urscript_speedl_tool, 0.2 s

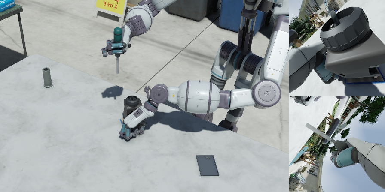R -152 734 1321, -90 0 -43, 43 -3 -90, 0, tips 48 75 129, 30 48 84, 8 48 83. L 5 1113 1176, -1 100 -1, 84 1 55, 4, tips 24 -41 133, 26 -76 135, 8 -54 93. Base. Camera 1112, 3 60 80, 100 -5 0

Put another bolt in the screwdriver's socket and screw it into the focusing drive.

speedl(in_tool([0.000, 0.000, 0.000, 0.00, 0.00, 0.00]), a=5) # right
rq_move(255) # right
set_thumb([0.000, 0.000, 0.000]) # right
set_index([0.000, 0.000, 0.000]) # right
set_middle([0.000, 0.000, 0.000]) # right
speedl(in_tool([0.000, 0.000, 0.000, 0.00, 0.00, 0.00]), a=5) # left
rq_move(255) # left
set_thumb([0.000, -0.003, -0.005]) # left
set_index([0.000, 0.005, -0.005]) # left
set_middle([0.005, 0.001, -0.011]) # left
set_base([0.000, 0.000, 0.00])
